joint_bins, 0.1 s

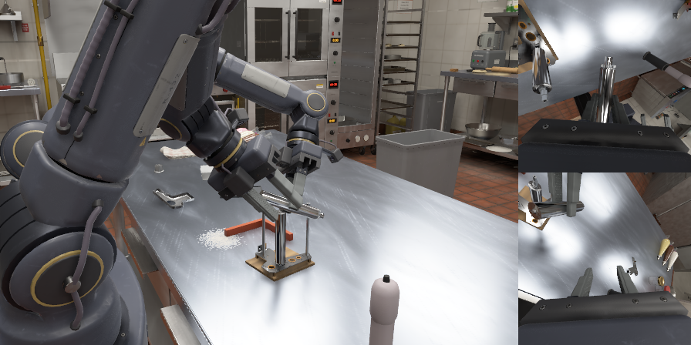R joints -13 27 35 129 -88 63 61, 414 -77 254, 66 -18 -73, 48 -65 59, 44. L joints -2 56 10 66 5 84 4, 503 50 196, -45 -45 -77, 0 -86 51, 24. Torso joints 530. Base. Camera 68 -685 529, 42 86 -30, 90 -44 0

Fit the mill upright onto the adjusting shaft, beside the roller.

119 135 127 127 123 137 126 102 128 128 128 128 128 128 128 0 128 128 128 128
